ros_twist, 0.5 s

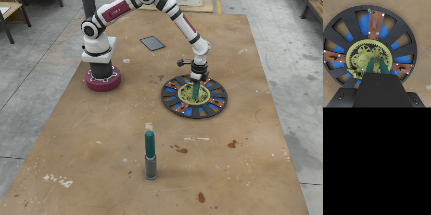R 451 -91 789, 0 0 -100, -36 -93 0, 16. Camera 385 -996 1563, -7 72 -69, 100 10 0

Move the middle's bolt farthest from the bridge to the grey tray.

twist: {linear: {x: 0.000, y: 0.000, z: 0.000}, angular: {x: 0.01, y: 0.00, z: 0.00}}
gripper: {position: 0.013}
